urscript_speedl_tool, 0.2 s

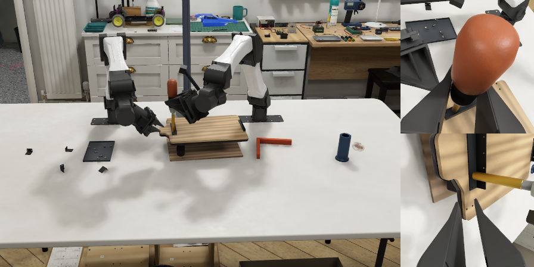R -138 718 1499, 73 65 21, 61 -75 23, 17. L -102 630 1530, -81 47 36, 41 -1 91, 29. Camera 835, 0 44 90, 100 0 0

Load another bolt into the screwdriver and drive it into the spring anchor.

speedl(in_tool([-0.001, -0.001, -0.002, 0.00, 0.00, 0.00]), a=5) # right
rq_move(196) # right
speedl(in_tool([-0.004, -0.001, 0.002, 0.00, 0.00, 0.00]), a=5) # left
rq_move(190) # left
